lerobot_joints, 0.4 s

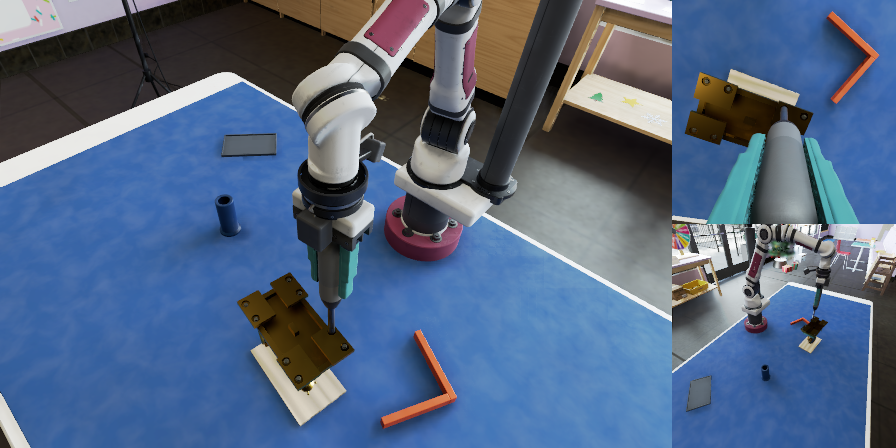R joints -11 18 87 -26 90 -21, 391 81 284, 1 2 -100, -9 100 2, 33. Camera 628 296 724, -51 -46 -73, -68 73 2
{"j1.pos": -11.2, "j2.pos": 17.6, "j3.pos": 86.6, "j4.pos": -25.8, "j5.pos": 89.9, "j6.pos": -20.5, "grip.pos": 41}

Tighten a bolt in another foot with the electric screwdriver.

{"j1.pos": -11.4, "j2.pos": 18.1, "j3.pos": 86.7, "j4.pos": -26.0, "j5.pos": 89.8, "j6.pos": -20.3, "grip.pos": 29}
